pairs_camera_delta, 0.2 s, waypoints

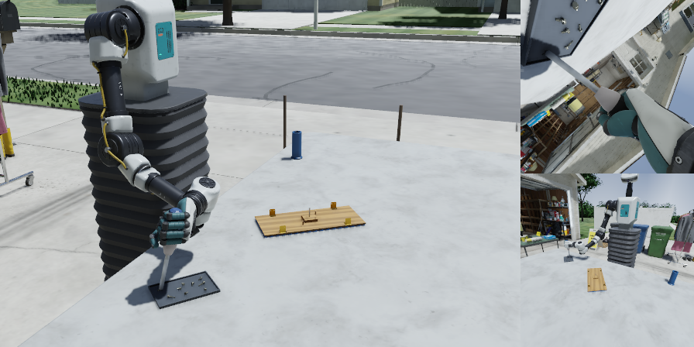R -251 136 1143, -82 10 -56, 53 49 -70, 0, tips 36 63 103, 20 36 70, 6 34 70, -9 31 65, -21 30 63. Base. Camera 692, -1 -94 -35

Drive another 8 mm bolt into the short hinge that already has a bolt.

position x=-7 y=-4 z=+9 rotation rx=+0.2 ry=+7.9 rz=+3.0 thumb thumb_x=-1 thumb_y=+2 thumb_z=-1 index index_x=+1 index_y=+10 index_z=-14 middle middle_x=+0 middle_y=+10 middle_z=-9 ring ring_x=-1 ring_y=+13 ring_z=-11 little little_x=-1 little_y=+9 little_z=-17 | base forward=+0 left=+0 turn_left=+0.0
